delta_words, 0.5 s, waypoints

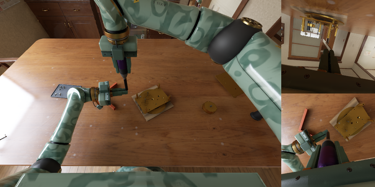R -67 294 320, 0 100 -1, 100 0 -1, 34. L -76 435 316, 97 12 21, -21 0 98, 3. Base. Head 0 55. Camera 533, 0 82 57, 100 0 0

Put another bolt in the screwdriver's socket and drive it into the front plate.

R right 0 tipaway 0 close 34 L up 2 tipaway 0 close 3 B500500500
